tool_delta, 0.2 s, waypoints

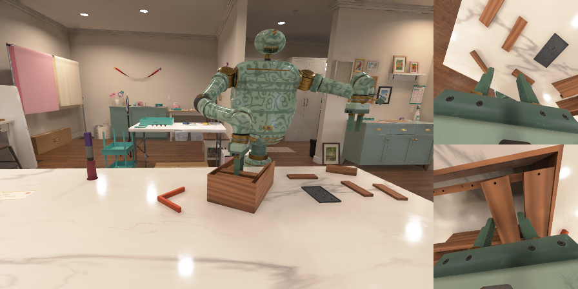R 96 300 829, -1 100 0, -38 0 -93, 48. L 646 144 1012, -1 100 0, -90 0 -44, 48. Base. Camera 417, 1 23 97, 100 -2 0

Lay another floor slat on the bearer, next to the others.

R500500500499500500510 L500500500 B500500500
